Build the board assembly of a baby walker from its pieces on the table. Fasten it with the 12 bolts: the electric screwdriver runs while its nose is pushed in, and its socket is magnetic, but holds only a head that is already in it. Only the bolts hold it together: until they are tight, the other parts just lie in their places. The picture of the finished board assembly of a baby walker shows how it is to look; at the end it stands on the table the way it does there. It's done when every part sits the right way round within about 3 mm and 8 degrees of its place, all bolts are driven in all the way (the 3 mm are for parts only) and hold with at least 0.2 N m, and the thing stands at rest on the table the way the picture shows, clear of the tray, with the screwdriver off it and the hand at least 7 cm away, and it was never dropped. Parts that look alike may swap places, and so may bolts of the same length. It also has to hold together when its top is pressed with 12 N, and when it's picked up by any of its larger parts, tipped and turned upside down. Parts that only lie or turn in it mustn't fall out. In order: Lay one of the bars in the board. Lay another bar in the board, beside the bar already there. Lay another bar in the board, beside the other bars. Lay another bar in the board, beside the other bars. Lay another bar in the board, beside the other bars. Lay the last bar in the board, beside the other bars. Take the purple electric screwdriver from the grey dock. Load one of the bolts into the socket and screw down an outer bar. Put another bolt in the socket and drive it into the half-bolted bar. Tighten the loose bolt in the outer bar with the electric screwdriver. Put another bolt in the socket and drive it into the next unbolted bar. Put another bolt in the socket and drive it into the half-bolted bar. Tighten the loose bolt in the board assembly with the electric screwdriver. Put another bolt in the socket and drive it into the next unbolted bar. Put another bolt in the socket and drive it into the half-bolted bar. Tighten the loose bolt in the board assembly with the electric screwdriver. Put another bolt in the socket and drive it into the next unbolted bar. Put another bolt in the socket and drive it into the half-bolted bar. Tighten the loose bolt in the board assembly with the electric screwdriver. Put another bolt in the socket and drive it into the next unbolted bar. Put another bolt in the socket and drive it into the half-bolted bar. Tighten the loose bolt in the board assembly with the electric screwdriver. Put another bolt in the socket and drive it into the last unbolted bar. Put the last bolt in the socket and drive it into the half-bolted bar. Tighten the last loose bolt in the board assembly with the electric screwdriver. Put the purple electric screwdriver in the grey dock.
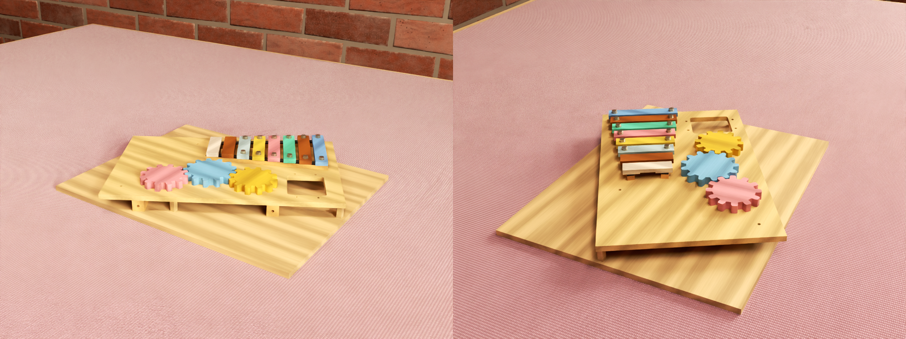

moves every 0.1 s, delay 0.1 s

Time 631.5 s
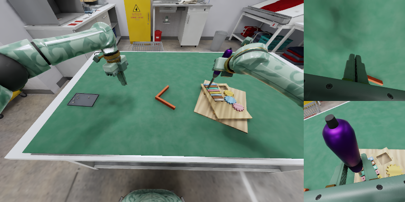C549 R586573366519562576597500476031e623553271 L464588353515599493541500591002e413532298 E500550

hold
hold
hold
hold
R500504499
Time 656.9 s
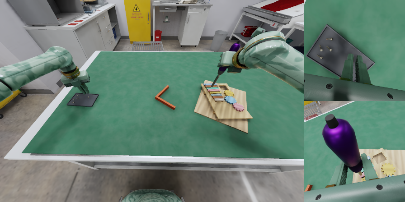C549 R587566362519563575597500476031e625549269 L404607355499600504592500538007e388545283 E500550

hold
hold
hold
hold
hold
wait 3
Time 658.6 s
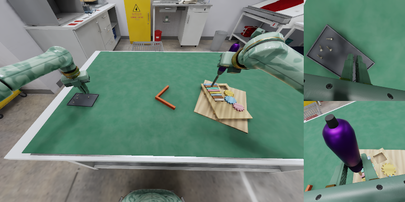C549 R587566362519563576597500476031e625550269 L404607355499600504592500538007e388545283 E500550

hold
hold
hold
hold
hold
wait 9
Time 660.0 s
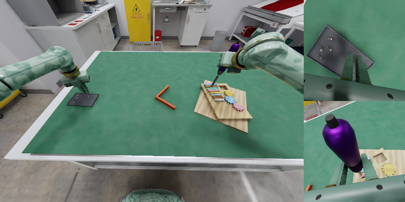C549 R587566362519563576597500476031e625550269 L404607355499600504592500538007e388545283 E500550

hold
hold
hold
hold
hold
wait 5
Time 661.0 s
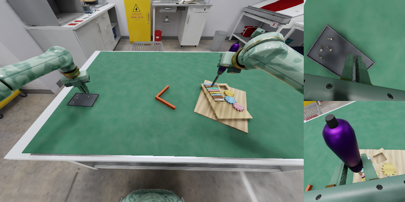C549 R587566362519563576597500476031e625550269 L404607355499600504592500538007e388545283 E500550

hold
hold
hold
hold
hold
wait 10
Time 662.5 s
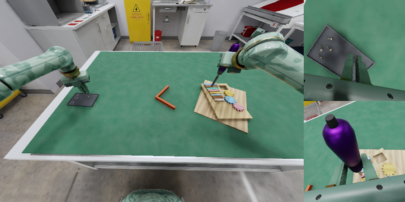C549 R587566362519563576597500476031e625550269 L404607355499600504592500538007e388545283 E500550

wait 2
R500501498 L501503497
R500506497 L502509494500499500500
R499507497 L502511494
R499505499 L502509496
L500507498
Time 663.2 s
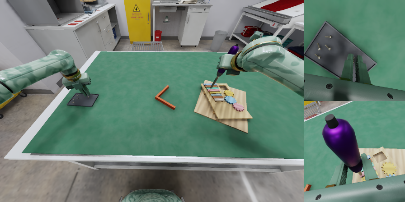C549 R587569361519563576597500476031e625551268 L405610354499600504592500539007e387547282 E500550

L499506499
R499498499 L500504500
hold
hold
L500500499500500500497
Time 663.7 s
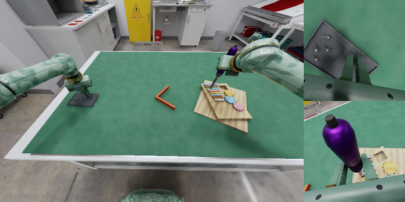C549 R587569362519563576597500476031e625551269 L405613354499600504592500539007e388548282 E500550

hold
L500500499500500500497
hold
hold
hold
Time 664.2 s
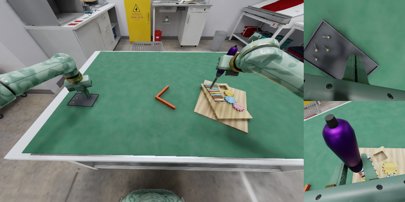C549 R587569362519563576597500476031e625551269 L405613354498600503592500539002e388548282 E500550

hold
hold
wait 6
R500500499
hold
R500500500
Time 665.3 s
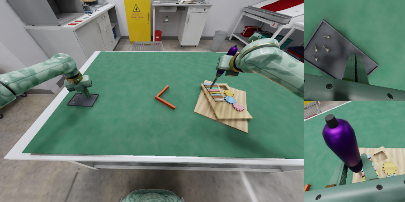C549 R587569362519563576597500476031e625551269 L405613354499600503592500539002e388548282 E500550

R501500500
R500500500
R499499500
hold
R499499498
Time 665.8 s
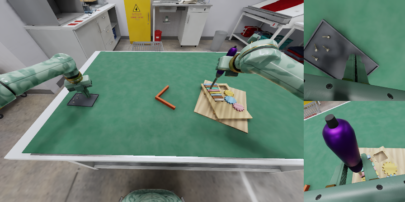C549 R587570362519563576597500476031e625551269 L405613354499600503592500539002e388548282 E500550

R500500498
R502500499
R501499500
R499499501
R498499500
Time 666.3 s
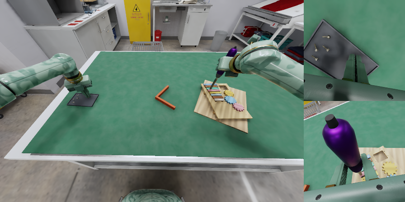C549 R587570362519563576597500476031e625551269 L405613354498600503592500539002e388548282 E500550

R499499498
hold
hold
R500499499
hold
hold
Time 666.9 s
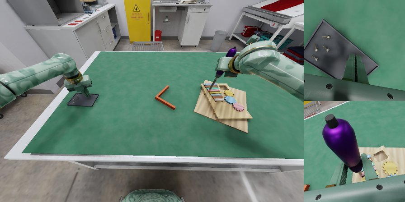C549 R587571362519563576597500476031e625551268 L405613354499600503592500539002e388548282 E500550

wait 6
L500498500
R499499499 L500488499
R499500498 L501477498500499500500
R500501497 L510468497499496499500
L522465497498493499500
R502500499 L534471498497489499500
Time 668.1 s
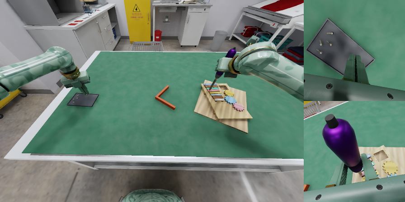C549 R587571362519563576597500476031e625552268 L407604353499600503591499542002e387544282 E500550

R502499500 L543478499496485498500
R500499500 L547483499496484497500
R498500500 L548484499496484497500
R498500498 L545487499496484497500
R499500497 L544488499497484496500
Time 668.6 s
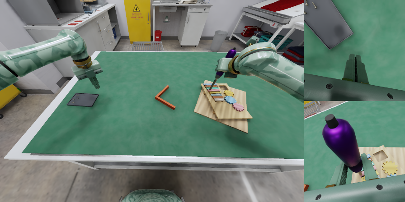C549 R587572362519563576597500476031e625552268 L432591353503600496575500567002e398535291 E500550

R501499498 L544489499498484496500
R502499499 L544491499497484496500
R502500501 L543495499497484496500
R500500501 L540498498498485496500
L532499498499488497500
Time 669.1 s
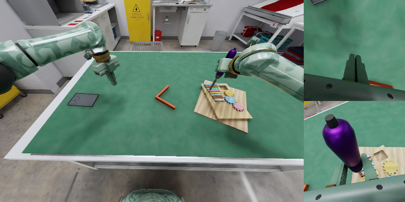C549 R587572362518563576597501476031e625552268 L454587352511599493553500585002e407532296 E500550

L524499499499492498500
R500501499 L513498500500496499500
hold
R500502499 L500499499500500499500
R500502499
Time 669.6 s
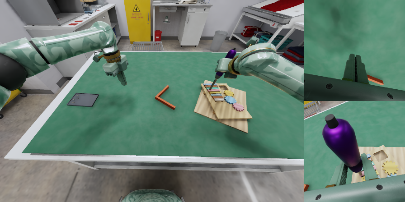C549 R587572362519562576597500476031e625552268 L465587352515599494541500591002e412532298 E500550

L500500500
R500502499
hold
R500502499
hold
R500503499
hold
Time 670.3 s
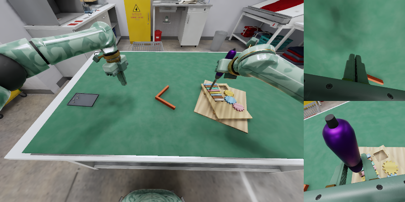C549 R587572361519562576597500476031e625552268 L465587352516599493541500591002e412532298 E500550

hold
hold
hold
hold
hold
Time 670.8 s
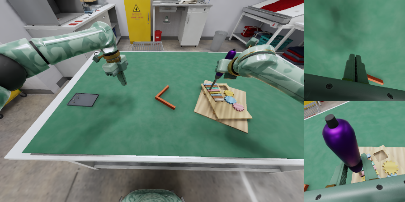C549 R587572361519562576597500476031e625552268 L465587352516599493541500591002e412532298 E500550

hold
R500503500
hold
R500503499
R500503499
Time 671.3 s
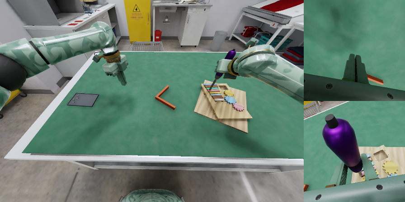C549 R587572362519562576597500476031e625552268 L465587352516599493541500591002e412532298 E500550

hold
R500503500
hold
hold
hold
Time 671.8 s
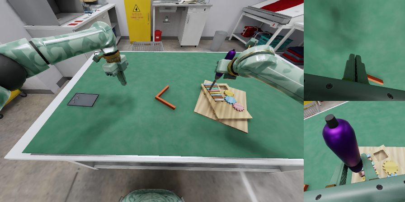C549 R587573362519562576597500476031e625552268 L465587352516599493541500591002e412532298 E500550

hold
hold
hold
hold
hold
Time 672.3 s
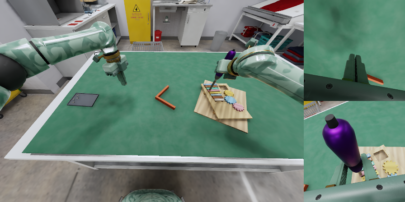C549 R587573362519562576597500476031e625552268 L465587352516599493541500591002e412532298 E500550

hold
R500502500499499500500
R500501500499497500500
R500495500499496500500
R500485500
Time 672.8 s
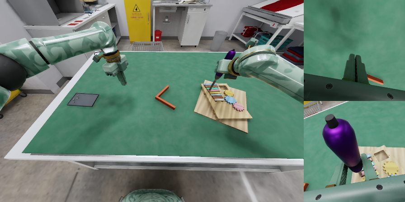C549 R587572362516563576598500480031e626552267 L465587352516599493541500591002e412532298 E500550

R500479500
R499485498
hold
hold
hold
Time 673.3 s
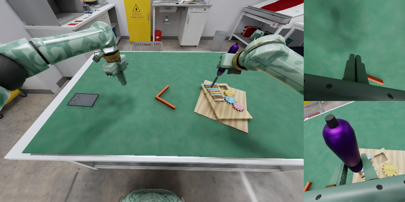C549 R587567362516563576598500480031e625550268 L465587352516599493541500591002e412532298 E500550

hold
hold
hold
R499497499500501501500
R493491496499502503500
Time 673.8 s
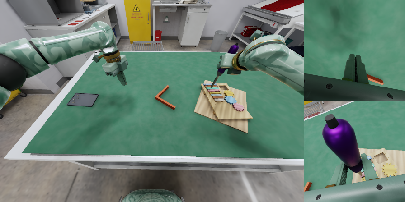C549 R587567362516563576598500479031e625550268 L465587352516599493541500591002e412532298 E500550

R484485492498504506500
R468489487495509512500
R454496484493513518500
R446500482493514520500
R446501481495514521500
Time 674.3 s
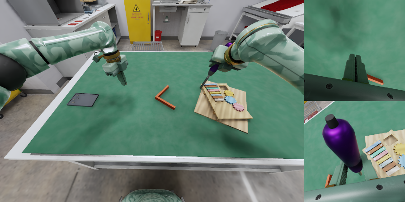C549 R568564355511573567590522462031e618547278 L465587352516599493541500591002e412532298 E500550

R446501481497514522500
R447502481498514522500
R447501483499514522500
R446502484501514522500
R446502484504514522500
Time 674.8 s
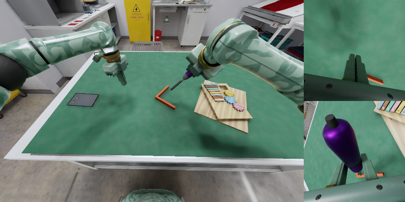C549 R539565346497577564560553440031e605547289 L465587352516599493541500591002e412532298 E500550

R445504484506514522500
R447506485507514521500
R449506486508513520500
R452507488509512517500
R457508492508510514500
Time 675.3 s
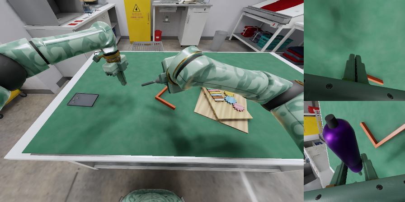C549 R513569339488565575522575438031e591551296 L465587352516599493541500591002e412532298 E500550

R465509499505506509500
R475509505
R487504504
R497500501
hold
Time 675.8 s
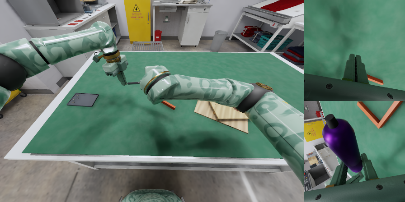C549 R498573339488559580509581442031e575556300 L465587352516599493541500591002e412532298 E500550

hold
R500499499
hold
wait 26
R500499500
R497501501
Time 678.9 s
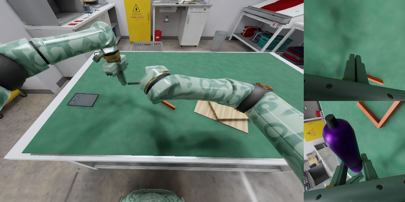C549 R498573339488559579510580441031e575556300 L465587352516599493541500591002e412532298 E500550

R494503502
R494502501 L500498499
R496500500
R499499500 L500499499
R501501500
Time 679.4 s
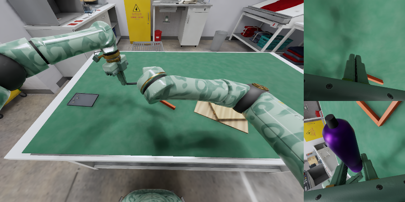C549 R496574341488559579510580441031e573557300 L465587352516599493541500591002e412532298 E500550

R501502499
R500501497
R499499497
R498496498 L500500499
R499496501
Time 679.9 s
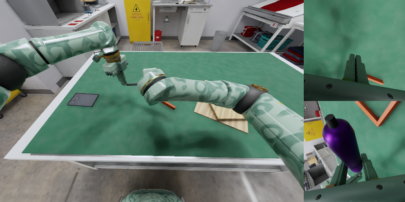C549 R496576340488559579510580441031e573558300 L465587352516599493541500591002e412532298 E500550

R500497502 L500498499
R501499501
R501501499
R500501498
R499500498
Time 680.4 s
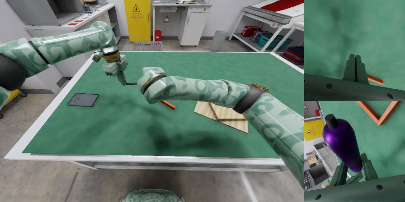C549 R496575341487559580509581442031e574558300 L464587352515599493541500591002e412532298 E500550

R499498498
R499497499
hold
R500500499
hold
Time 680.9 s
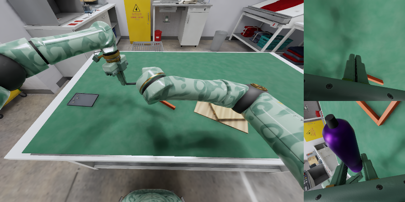C549 R496575341488559580509581442031e573557300 L464587352515599493541500591002e412532298 E500550

hold
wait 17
R499499500
R497500501
R496500502
R496500502
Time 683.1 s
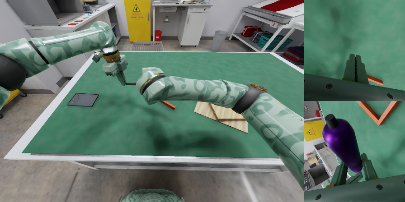C549 R495575341487559580509581442031e572558300 L464587352515599494541500591002e412532298 E500550

R496499502
L503498498
hold
R500499500
R502499499
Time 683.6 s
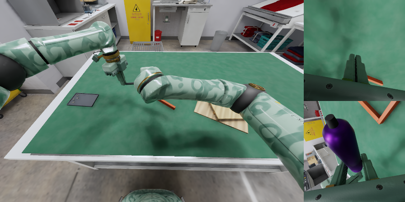C549 R494575341488560579510580441031e572557300 L464587352515599494541500591001e412532298 E500550

R502498498
R502498498
hold
hold
hold
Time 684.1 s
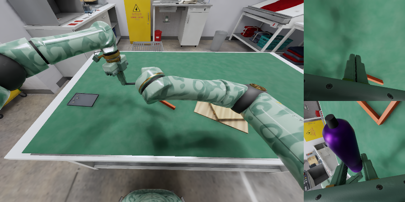C549 R495575341488559580509581441031e572557300 L465587352515599493541500591001e412532298 E500550

R500499499500500500500
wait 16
R500498499
R501498499
hold
hold
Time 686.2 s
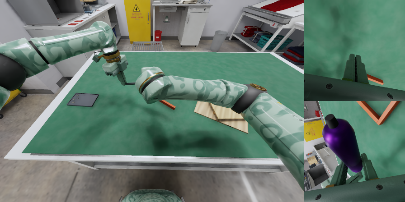C549 R495575341487560579509580441031e573557300 L465587352516599493541500591002e412532298 E500550

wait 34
R499499499
R499499500 L500500499500500501514
L500500499500500500506
hold
L500499499500500500504
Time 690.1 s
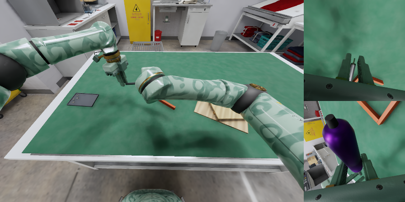C549 R495575341488560579509580441031e572557300 L465587352515599493541500591005e412532298 E500550

R506496496 L495499501
R517492491 L486500505
R528489492498498497500 L475501504501499501500
R536488499496495492500 L465503500501497502500
R542488505494492488500 L457505496501495503500
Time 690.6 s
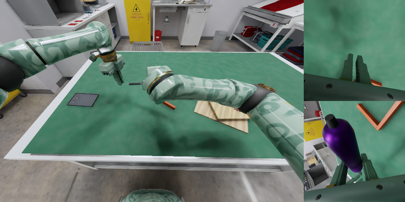C549 R502573339487561579512580440031e579556299 L458588354515599494541500591009e410532297 E500550

R547488508492490486500 L453507493501495504500
R551489509492490484500 L452507491501495504500
R553490511494490484500 L454507490501495504500
R553492512495489483500 L454508490501495503500
R554492513496489483500 L452510490501495503500
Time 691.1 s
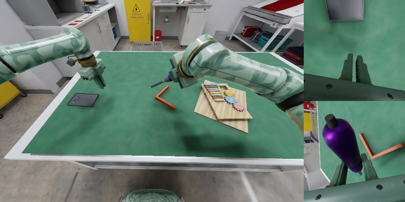C549 R528567344492573568543564436031e600548292 L433591350509600497532500595009e394534288 E500550

R555491512497489482500 L450512490501495504500
R554490511498489482500 L452512491501495504500
R553490511499490482500 L455513491501495504500
R553491512501489482500 L456515492501495504500
R552492512502489482500 L458515493501495504500e489503487
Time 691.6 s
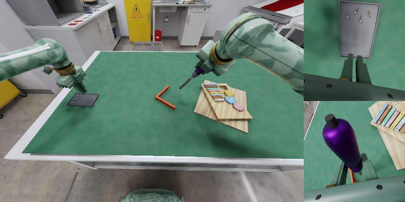C549 R561563351505578563576537447031e617544280 L404599345502600500522500598009e380538276 E500550

R552492512503489482500 L459515494501495504500
R551493513505489482500 L464512494501496503500
R552493514506489482500 L471510494500497502500
R549496514506489483500 L482506496500498502500
R544502512506490485500
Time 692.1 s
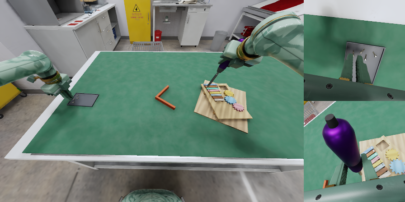C549 R589560359516569570594511467031e626546268 L385607342497600500514500599009e377540271 E500550

R531509508505493490500 L499499499
R514516503503497495500
R503515500
R499507499
L500499499
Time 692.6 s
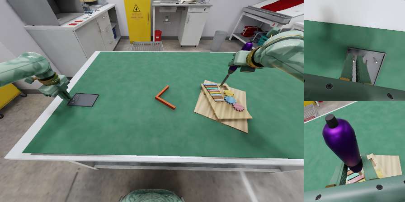C549 R601566363519563575597500476031e629548262 L384607342496600501514500599009e377540271 E500550

hold
hold
hold
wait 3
R499499499
hold
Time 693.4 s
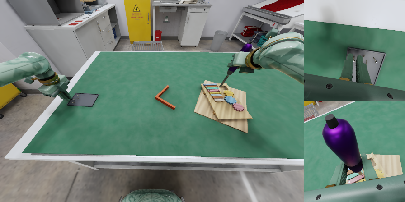C549 R600566363519563575597500476031e629548262 L384607342496600501514500599009e377540271 E500550

hold
R500498499
hold
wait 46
R500499499 L500501499
R501502497 L502508499500499500500
